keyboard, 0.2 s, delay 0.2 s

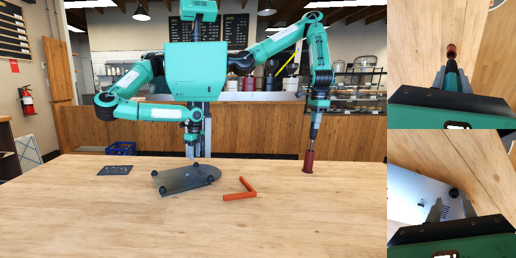R 3 350 854, 0 100 -1, 58 0 81, 42. L 558 198 838, 0 100 0, 18 0 98, 28. Base. Camera 431, 0 24 97, 100 1 0

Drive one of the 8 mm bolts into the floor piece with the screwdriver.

R> a37 f1 w1 e8 x34 L> a22 r25 s4 x28
